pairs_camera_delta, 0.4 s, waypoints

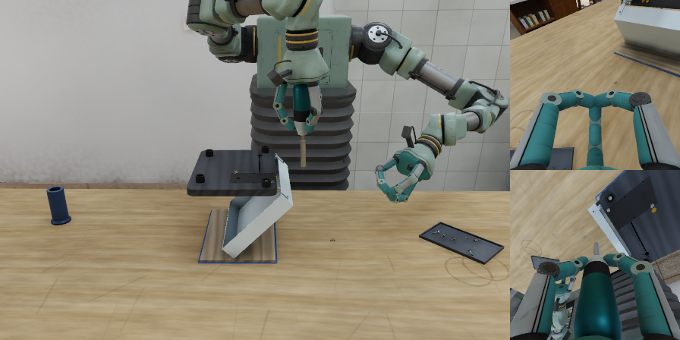R 100 -94 861, 8 89 45, -37 -39 84, 23, tips 0 -19 146, 21 11 146, -12 9 146. L 297 54 960, -67 64 -36, -74 -54 40, 0, tips 0 7 133, 6 -3 132, -6 -3 132. Base. Camera 515, -1 -93 -37

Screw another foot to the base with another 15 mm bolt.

R: position x=-89 y=-4 z=-25 rotation rx=-1.9 ry=+7.8 rz=+5.6 grip=-15 thumb thumb_x=+0 thumb_y=+25 thumb_z=-15 index index_x=-33 index_y=-19 index_z=-23 middle middle_x=+29 middle_y=-18 middle_z=-26 | L: position x=+84 y=+21 z=-4 rotation rx=+14.9 ry=+12.9 rz=-20.2 grip=+6 thumb thumb_x=+0 thumb_y=+4 thumb_z=+0 index index_x=+4 index_y=-2 index_z=+1 middle middle_x=-3 middle_y=-2 middle_z=+0 | base forward=+0 left=+0 turn_left=+0.0
